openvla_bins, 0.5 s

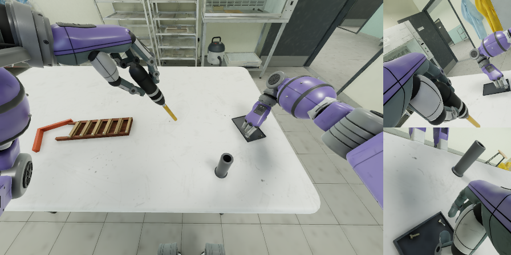R 260 25 569, -2 66 75, -71 52 -48, 17, tips 17 25 107, 17 69 108, 6 44 74, -10 40 66. L -95 -95 269, 36 38 85, -65 76 -6, 22, tips 15 -25 124, 23 -63 125, 6 -61 126, -10 -43 56. Base. Head 0 50. Camera 1235, 0 -64 -77

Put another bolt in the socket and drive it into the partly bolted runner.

127 136 136 127 137 139 45 128 128 128 128 128 128 128 128 128 128 128 128 152 117 138 128 128 128 18 127 128 129 128 128 128 128 128 128 128 128 128 128 128 128 128 128
